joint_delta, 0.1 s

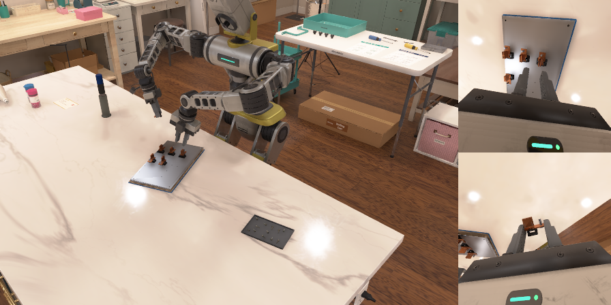R joints 90 102 -116 129 -89 68 70, 229 -345 819, -10 26 -96, -73 -68 -11, 37. L joints 92 22 -107 110 -96 56 -75, 369 -24 857, 5 -30 -95, -25 92 -30, 24. Torso joints 378. Base. Camera 1246 1035 1683, -62 -56 -54, -67 74 0

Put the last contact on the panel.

R532452472503530456345494 L457629534550524360326500 T505 B500500500
